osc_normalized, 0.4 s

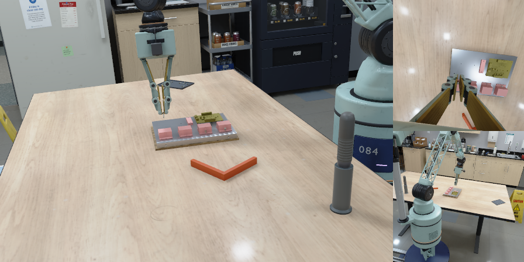R 358 -632 104, 11 8 -99, -56 83 0, 6. Base. Camera 1488 57 550, -83 -42 -38, -43 90 -6

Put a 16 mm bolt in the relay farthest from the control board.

[0.071, 0.036, -0.199, 0.025, -0.040, 0.010, 1.00, 0.000, 0.000, 0.000]
